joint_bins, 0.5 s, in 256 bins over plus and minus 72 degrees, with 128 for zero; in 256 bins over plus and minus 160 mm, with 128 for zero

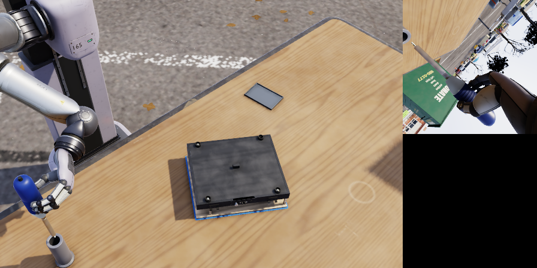R joints 132 38 31 94 -142 -83 33, 591 -380 1041, -4 -99 -15, 100 -4 0, 31, tips 13 20 104, 17 63 105, 4 63 105, -10 63 102. Torso joints 696. Base. Camera 1145 -424 1788, -48 43 -77, 66 75 1

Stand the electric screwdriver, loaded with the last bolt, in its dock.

128 128 128 128 128 128 128 50 128 128 128 128 128 129 128 128 128 128 128 128 128 128 128 128
